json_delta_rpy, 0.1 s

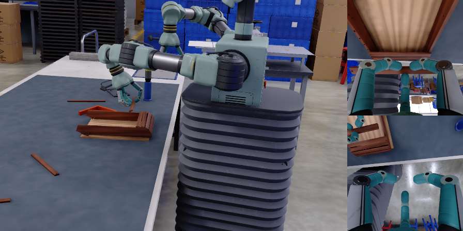R 372 -293 268, 1 0 -100, -44 -90 0, 40, tips 0 -28 133, 24 14 132, -25 14 133. L 478 -112 118, -43 -10 -90, 64 -73 -22, 21, tips 0 19 131, 15 -8 131, -16 -9 132. Base. Camera -71 1462 652, 21 -92 -33, -97 -24 5

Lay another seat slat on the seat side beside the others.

{"left": {"position": {"x": 0.4, "y": 0.2, "z": -1.2}, "grip": 0.04}}
